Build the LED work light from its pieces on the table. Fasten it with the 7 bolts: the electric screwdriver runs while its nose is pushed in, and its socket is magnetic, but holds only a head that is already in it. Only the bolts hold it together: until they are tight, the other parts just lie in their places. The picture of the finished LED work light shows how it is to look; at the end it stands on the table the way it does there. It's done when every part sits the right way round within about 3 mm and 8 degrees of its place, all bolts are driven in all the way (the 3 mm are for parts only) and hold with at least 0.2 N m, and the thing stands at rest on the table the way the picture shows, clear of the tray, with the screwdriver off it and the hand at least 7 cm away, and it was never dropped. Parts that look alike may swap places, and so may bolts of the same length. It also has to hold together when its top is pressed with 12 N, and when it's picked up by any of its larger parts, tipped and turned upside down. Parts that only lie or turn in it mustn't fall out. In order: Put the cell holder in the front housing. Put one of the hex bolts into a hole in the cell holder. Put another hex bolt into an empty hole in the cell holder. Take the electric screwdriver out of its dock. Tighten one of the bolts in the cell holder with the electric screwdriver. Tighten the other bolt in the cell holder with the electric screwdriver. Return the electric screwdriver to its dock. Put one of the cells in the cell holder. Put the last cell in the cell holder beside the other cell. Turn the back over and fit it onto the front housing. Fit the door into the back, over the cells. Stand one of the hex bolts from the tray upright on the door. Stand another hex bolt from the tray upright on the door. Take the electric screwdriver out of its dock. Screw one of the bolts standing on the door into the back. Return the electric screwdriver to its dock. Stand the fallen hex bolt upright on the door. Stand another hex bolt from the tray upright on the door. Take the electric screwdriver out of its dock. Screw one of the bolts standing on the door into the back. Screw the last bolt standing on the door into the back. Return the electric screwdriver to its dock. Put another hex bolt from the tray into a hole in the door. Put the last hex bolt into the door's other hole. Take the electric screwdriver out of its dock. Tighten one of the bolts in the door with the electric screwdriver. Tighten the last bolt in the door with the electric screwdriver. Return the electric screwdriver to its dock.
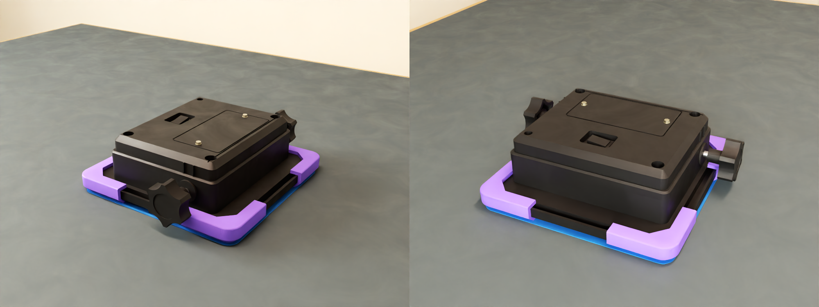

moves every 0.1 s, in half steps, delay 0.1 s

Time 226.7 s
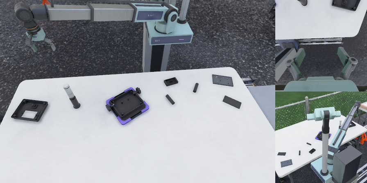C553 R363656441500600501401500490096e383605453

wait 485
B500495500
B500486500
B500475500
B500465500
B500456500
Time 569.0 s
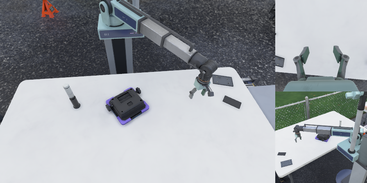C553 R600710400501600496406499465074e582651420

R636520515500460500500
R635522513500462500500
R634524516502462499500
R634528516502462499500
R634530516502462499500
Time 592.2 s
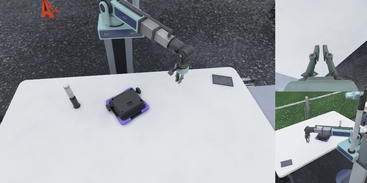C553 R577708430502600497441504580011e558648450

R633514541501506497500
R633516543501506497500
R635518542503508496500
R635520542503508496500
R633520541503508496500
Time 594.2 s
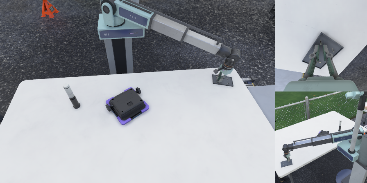C553 R655731453500600500457500590011e633670464

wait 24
R500504500
R500512500
R500522500
R499522498
hold
hold
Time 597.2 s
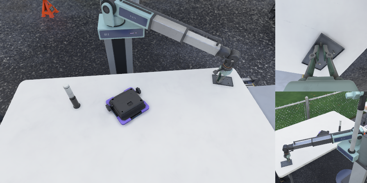C553 R655735453500600500457500590011e633673464

R498502501
hold
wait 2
R500500500500500500496
hold
hold
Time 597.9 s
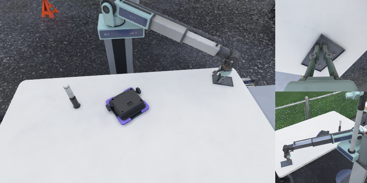C553 R655735453500600500457500590006e633673464

hold
hold
R500500500500500500497
hold
hold
hold
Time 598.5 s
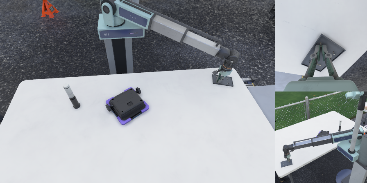C553 R655735453500600500457500590006e633673464

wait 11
R500490500
R500468500500498500500
R485442496496490500500
R459424488490474502500
R425420478485458505500
R398432471479442512500
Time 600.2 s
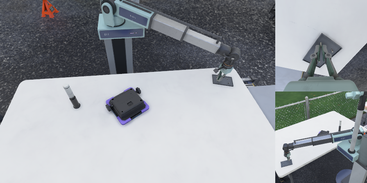C553 R651725452500600497450502586006e628663465

R382446466478432519500
R373456465479428526500
R369464463482426531500
R367470462483426535500
R367474462485426538500
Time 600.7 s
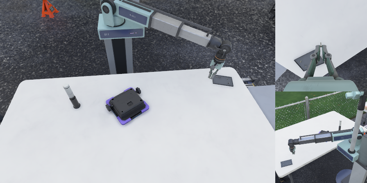C553 R626715445490598481415501552006e608656468

R367476463487428542500
R367478463488430545500
R365480463493432550500
R364484461496434553500
R365486463500436555500
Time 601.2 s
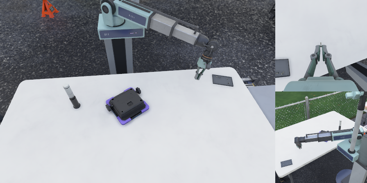C553 R598710438475590465403475505006e589656470

R363488463502438559500
R364488465505442562500
R364490465509444565500
R364492465514448566500
R363494463517450569500
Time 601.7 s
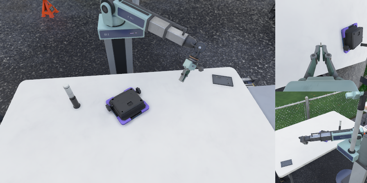C553 R570708430457577453429439465006e572660470

R363494463520454570500
R364496465525458572500
R366496464528460573500
R366496464533464573500
R366498466535468574500
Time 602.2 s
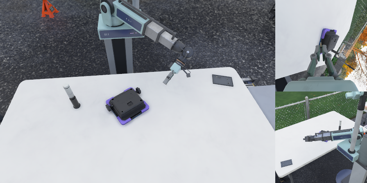C553 R542707423439559448480424437006e555668467

R368500465539474572500
R370504464542478573500
R371508466546482573500
R371510466548486572500
R378514467549490570500
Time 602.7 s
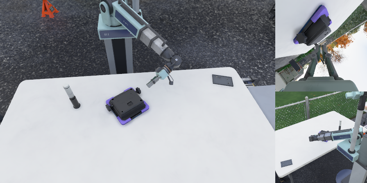C553 R514707416422538450528449418006e540678460

R388518469548494564500
R407524476543496553500
R430530483535498541500
R455528488524500526500
R478520495514500515500
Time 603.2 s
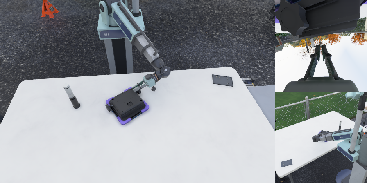C553 R493712411412519456544493410006e529690454

hold
hold
hold
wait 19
R499504498
R497512499
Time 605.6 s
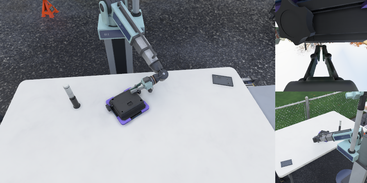C553 R492713411412518456544497410006e528692453

R497518499501500502500
R498516501
R500508500
hold
hold
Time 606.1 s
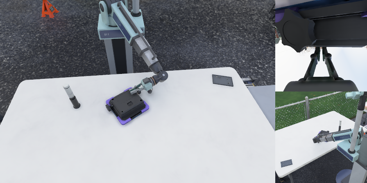C553 R491716411412517457544497410006e528694453

hold
hold
hold
hold
hold
hold
hold
hold
hold
hold
hold
R500502500
R500506500497500499500
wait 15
R500500500500500500506
hold
hold
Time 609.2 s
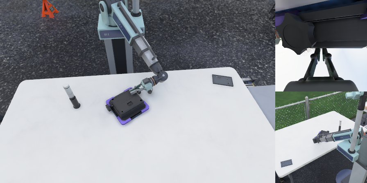C553 R491716411412517456544496410006e528695453

hold
hold
hold
hold
hold
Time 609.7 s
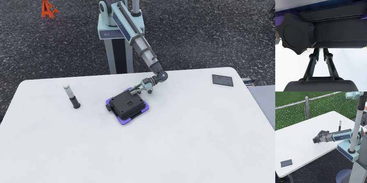C553 R491716411412517456544496410012e528695453

hold
hold
hold
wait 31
R500498500
R500478500
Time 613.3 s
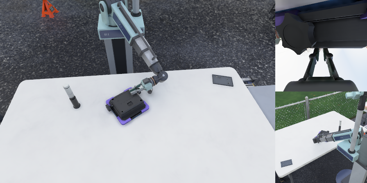C553 R491716411412517456544496410012e528695453

R504454500500498500500
R536440510498490496500
R572442521499480494500
R608456531501470493500
R627470535501466493500
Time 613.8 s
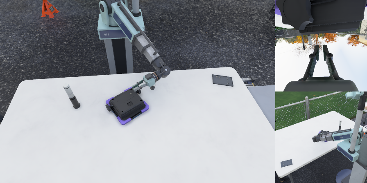C553 R501706413416519449551495414012e533685459

R635480537502464495500
R638488538502464495500
R638492538505464496500
R640496538505464496500
R640498538505466496500
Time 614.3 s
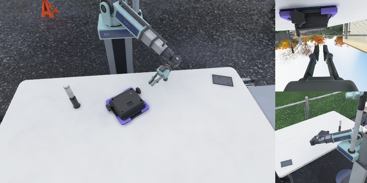C553 R529703421433524430571494430012e549681475

R642500538505466496500
R641502539505468496500
R641504539505468496500
R641506539505470497500
R641508541505470497500
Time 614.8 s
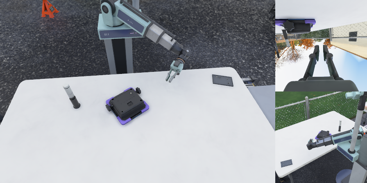C553 R561704430453528416586494449012e565679487

R641508539505472497500
R641508539505472497500
R640508538504474498500
R639510540504474498500
R637514541504474498500
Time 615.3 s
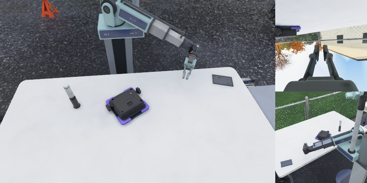C553 R590706438470532410594494466012e584680496

R637514541505474497500
R637516541505476497500
R639516540504476498500
R640518542504478500500
R640520542504478500500
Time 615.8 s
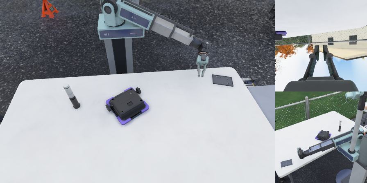C553 R616709445484534407598494481012e602682504

R638522543504478500500
R637524541504478500500
R636528539504480500500
R635532537504480500500
R633540538504482503500
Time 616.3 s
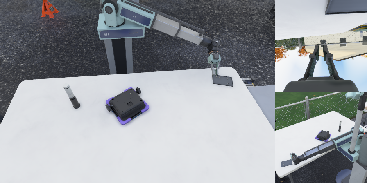C553 R648715454499538407600495497012e623685511

R632546539504482503500
R625554538504482505500
R615562536504484505500
R588566527504488505500
R562566519503492505500
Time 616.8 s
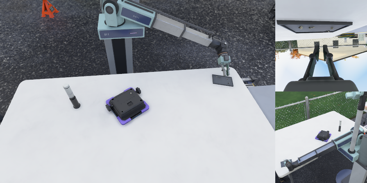C553 R670725460507540409600498506012e643695516

R534548510
hold
hold
hold
hold
hold
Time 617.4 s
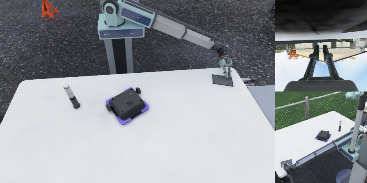C553 R674731462508540409600499508012e646700517

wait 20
R501508502
R501518502500502500500
R501524502500504500500
hold
R500508500
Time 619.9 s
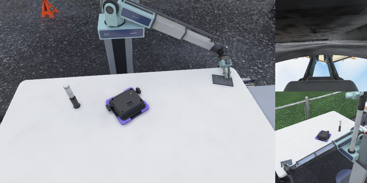C553 R674734462506540409600500507012e647703517

hold
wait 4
R500500500500500500495
hold
hold
hold
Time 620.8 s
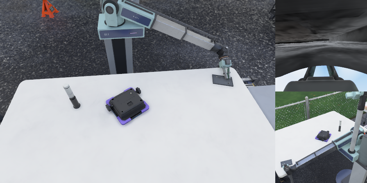C553 R674734462506540409600500507006e647703517

hold
R500500500500500500497
hold
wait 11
R500492500
R499470498
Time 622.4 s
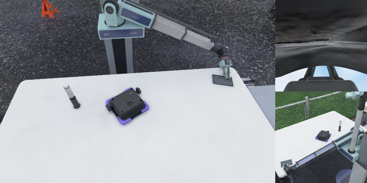C553 R674734462506540409600500507006e647703517

R488446494503504496500
R463428487507508488500
R432426477512514479500
R403434469516518473500
R385444464517524470500
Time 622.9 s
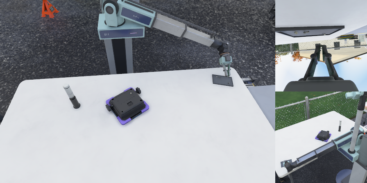C553 R665721459505545411599490500006e639689514

R375458462518526469500
R372464459520528468500
R369472458520530468500
R368476456520532468500
R369480458519532471500
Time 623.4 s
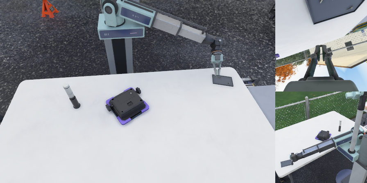C553 R636714450498558418591467475006e616676504

R369480458519534471500
R368480456519536471500
R368482456518538469500
R367484459517538470500
R367486459517538470500
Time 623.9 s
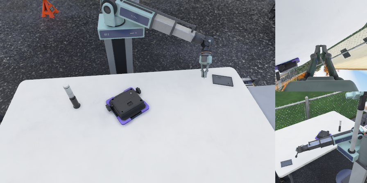C553 R611710442493568427575455451006e592666492

R367486459517540470500
R369488458517542470500
R369490458515544471500
R369492458515546471500
R367492459514546469500
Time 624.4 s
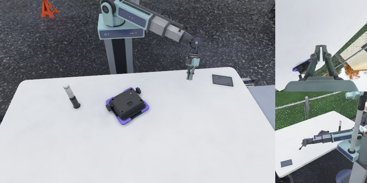C553 R581708433488578439542448425006e569659481

R367492459514548469500
R367494459512550470500
R367494457512552470500
R367496457510552471500
R367496457510552471500
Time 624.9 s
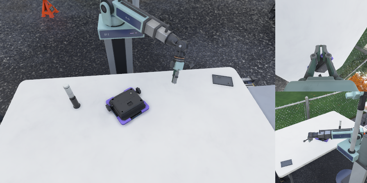C553 R556706425487586450505450414006e544654470

R367496457510554471500
R367496457510556471500
R367498459509558472500
R369498458509558472500
R369500458507558472500
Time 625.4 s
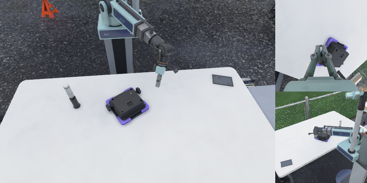C553 R528706417489591461460460418006e520650459

R369502458507560472500
R367504457507560472500
R367504457507562472500
R367506457507562472500
R367508459507562472500
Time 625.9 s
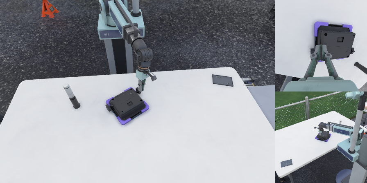C553 R501707408493595470422476442006e495649448

R369512458505562473500
R374516458505560473500
R382520461504556476500
R398522467505550478500
R422526475506538484500
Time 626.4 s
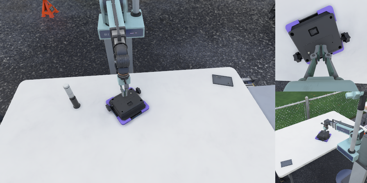C553 R475710400500597475402495479006e471651439

R449526482505526491500
R473518491
hold
hold
R500500500500500500500
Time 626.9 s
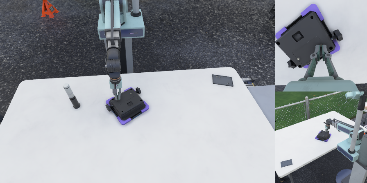C553 R469713398501597477401499490006e465654436

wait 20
R500506500502500499500
R499514498501500497500
R499518498503500496500
hold
hold
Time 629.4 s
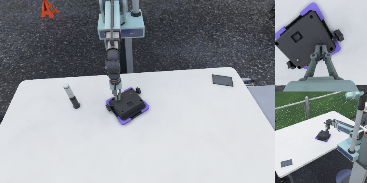C553 R469716397503598478401501490006e465656435

R500502500
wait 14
R500500500500500500506
hold
hold
hold
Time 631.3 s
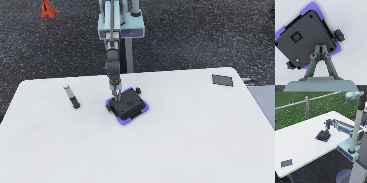C553 R469716397503598478401501490013e465656435

hold
hold
hold
hold
hold
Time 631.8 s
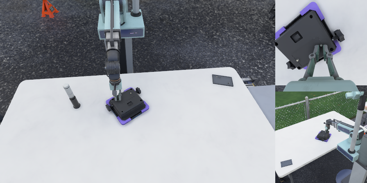C553 R469716397503598478401501490012e465656435

hold
hold
hold
hold
hold
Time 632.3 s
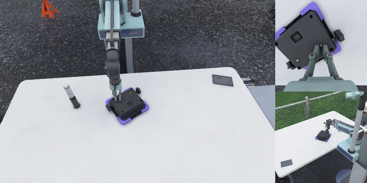C553 R469716397503598478401501490012e465656435

hold
hold
hold
hold
hold
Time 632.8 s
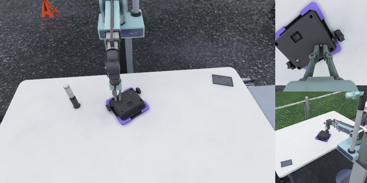C553 R469716397503598478401501490012e465656435

hold
hold
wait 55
R500498500
R498478501498500501500
R496452500496500500500
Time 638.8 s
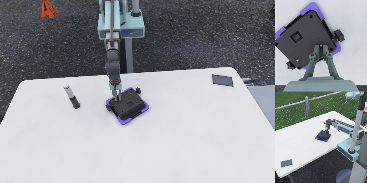C553 R469716397503598478401501490012e465655435

R482418500491504500500
R466396498488506499506
R442390499491512500500
R421394498493514499515
R401406496498518501500
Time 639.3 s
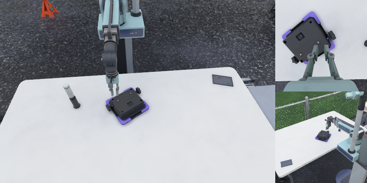C553 R463698397502596473400501494025e458640438

R386418494501522502511
R376430495505524502500
R369442496509524500510
R366450497513524500500
R363456496515526499500
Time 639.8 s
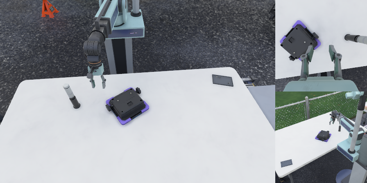C553 R438682397498597475400501509055e440628435

R363464496519526498500
R361472497521526497500
R363484496522524496500
R368494497524522495500
R387508496522518496500
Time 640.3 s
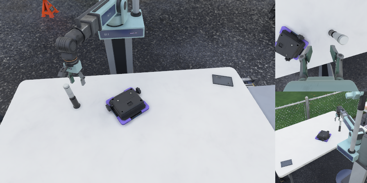C553 R410676396498599489404501527056e416622426

R412520497521514497500
R446520499514510498500
hold
hold
hold
